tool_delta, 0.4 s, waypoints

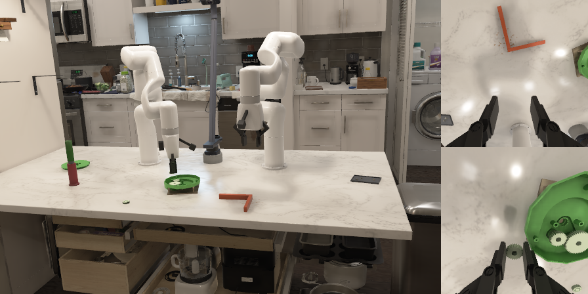R -236 528 1830, 0 100 -1, 14 -1 -99, 27. L 102 383 1648, 0 100 0, -90 0 43, 51. Camera 603, -1 24 97, 100 5 0

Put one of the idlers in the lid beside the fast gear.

R526572494500500500492
